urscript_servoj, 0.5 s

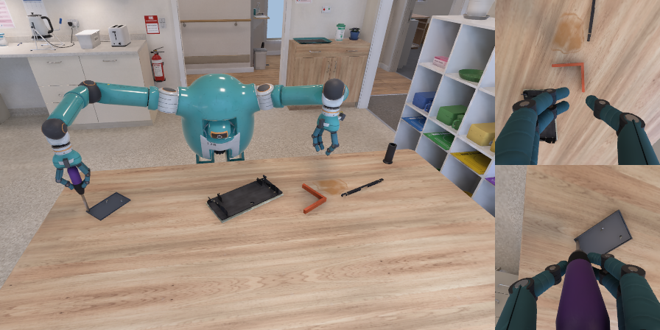R joints 122 107 -102 83 108 -82 -110, 463 -567 905, 2 2 -100, -33 94 1, 24, tips 0 -20 144, 12 22 146, -12 20 146. L joints 106 85 -52 87 -81 111 55, 522 379 1022, 0 0 -100, 91 41 0, 24, tips 0 21 145, 12 -20 147, -12 -20 147. Torso joints 379. Base. Camera 1442 -44 1586, -83 12 -55, 14 99 0
servoj([2.1242, 1.8666, -1.7850, 1.4469, 1.8794, -1.4389, -1.9236]) # right
rq_move(206) # right
set_thumb([0.000, -0.020, 0.144]) # right
set_index([0.012, 0.022, 0.146]) # right
set_middle([-0.012, 0.020, 0.146]) # right
servoj([1.8581, 1.4820, -0.9153, 1.5179, -1.4058, 1.9443, 0.9515]) # left
rq_move(207) # left
set_thumb([0.000, 0.021, 0.145]) # left
set_index([0.012, -0.020, 0.147]) # left
set_middle([-0.012, -0.020, 0.147]) # left
set_torso([0.379])
set_base([0.000, 0.000, 0.0000])

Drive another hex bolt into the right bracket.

servoj([2.1166, 1.8646, -1.7868, 1.4525, 1.8770, -1.4354, -1.9185]) # right
rq_move(236) # right
set_thumb([0.000, 0.006, 0.132]) # right
set_index([0.012, -0.002, 0.136]) # right
set_middle([-0.012, -0.001, 0.137]) # right
servoj([1.8574, 1.4829, -0.9152, 1.5187, -1.4054, 1.9437, 0.9512]) # left
rq_move(206) # left
set_thumb([0.000, 0.022, 0.145]) # left
set_index([0.012, -0.020, 0.146]) # left
set_middle([-0.012, -0.021, 0.147]) # left
